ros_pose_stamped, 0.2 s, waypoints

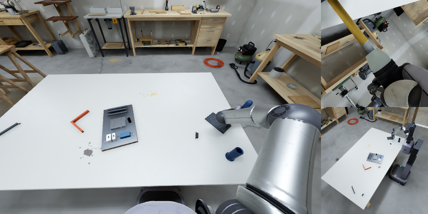R 504 -516 908, -26 -96 -8, 96 -24 -15, 0, tips 14 56 98, 17 61 105, 4 32 101, -10 44 101. Base. Head 0 50. Camera 129 -3 1420, 65 0 -76, 0 -100 0
pose: {position: {x: 0.5036, y: -0.5162, z: 0.9083}, orientation: {x: 0.547, y: 0.489, z: -0.567, w: 0.373}}
gripper: {position: 0.0000}
thumb: {thumb_x: 0.0140, thumb_y: 0.0561, thumb_z: 0.0976}
index: {index_x: 0.0173, index_y: 0.0606, index_z: 0.1047}
middle: {middle_x: 0.0042, middle_y: 0.0317, middle_z: 0.1013}
ring: {ring_x: -0.0104, ring_y: 0.0442, ring_z: 0.1005}
base: {forward: 0.0000, left: 0.0000, turn_left: 0.000}
head: {pan: -0.001, tilt: 0.866}

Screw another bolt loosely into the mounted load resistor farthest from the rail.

pose: {position: {x: 0.5043, y: -0.5141, z: 0.9137}, orientation: {x: 0.548, y: 0.490, z: -0.566, w: 0.372}}
thumb: {thumb_x: 0.0151, thumb_y: 0.0678, thumb_z: 0.0900}
index: {index_x: 0.0172, index_y: 0.0525, index_z: 0.1026}
middle: {middle_x: 0.0042, middle_y: 0.0290, middle_z: 0.1001}
ring: {ring_x: -0.0104, ring_y: 0.0452, ring_z: 0.1015}
base: {forward: 0.0000, left: -0.0001, turn_left: 0.000}
